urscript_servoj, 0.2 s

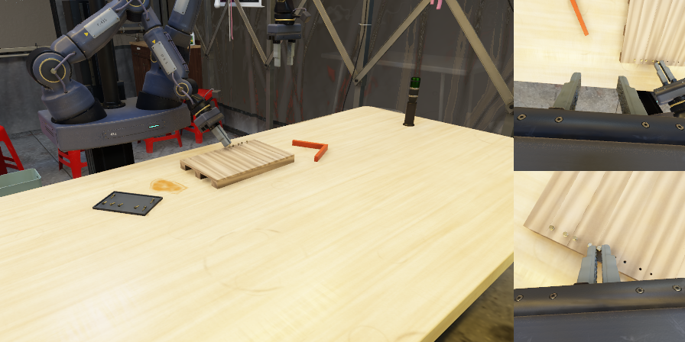R joints -87 78 -29 101 32 -7 13, 346 243 48, 54 33 -78, 52 -85 0, 6. L joints 4 12 -25 87 -13 73 -25, 399 451 302, 0 0 -100, 1 -100 0, 48. Torso joints 515. Base. Camera 1380 -455 477, -72 57 -40, 63 78 0
servoj([-1.5158, 1.3644, -0.5093, 1.7699, 0.5581, -0.1176, 0.2311]) # right
rq_move(241) # right
servoj([0.0718, 0.2061, -0.4411, 1.5111, -0.2268, 1.2776, -0.4427]) # left
rq_move(145) # left
set_torso([0.515])
set_base([0.000, 0.000, 0.0000])

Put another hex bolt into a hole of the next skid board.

servoj([-1.5110, 1.3687, -0.5060, 1.7686, 0.5564, -0.1234, 0.2309]) # right
rq_move(255) # right
set_base([0.000, 0.000, 0.0002])
